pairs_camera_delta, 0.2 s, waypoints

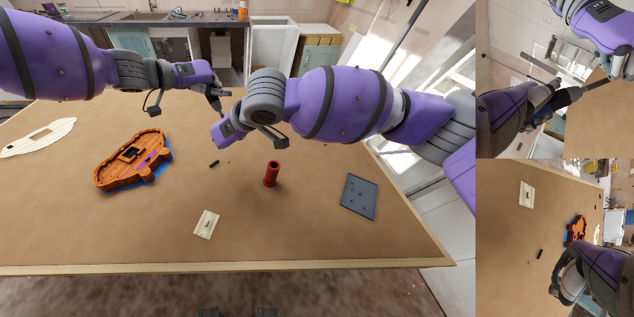R -11 -60 479, 16 -10 98, -89 41 18, 0, tips 18 40 107, 19 52 109, 6 45 63, -10 43 56. L -72 -201 492, 30 2 95, -88 39 27, 0, tips 65 -96 78, 21 -39 82, 5 -35 74, -11 -28 56. Base. Head 0 50. Camera 1255, 0 -64 -77

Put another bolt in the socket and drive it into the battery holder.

R: position x=+0 y=+1 z=+0 thumb thumb_x=+0 thumb_y=+2 thumb_z=-1 index index_x=+1 index_y=-5 index_z=-4 middle middle_x=+0 middle_y=+0 middle_z=+1 ring ring_x=+0 ring_y=-1 ring_z=+1 | L: position x=-1 y=+1 z=-1 rotation rx=-0.3 ry=-0.6 rz=-0.2 grip=+1 thumb thumb_x=-1 thumb_y=+0 thumb_z=+2 index index_x=+0 index_y=+0 index_z=-6 middle middle_x=+0 middle_y=-1 middle_z=-6 ring ring_x=+0 ring_y=-3 ring_z=-4 | base forward=+0 left=+0 turn_left=+0.0
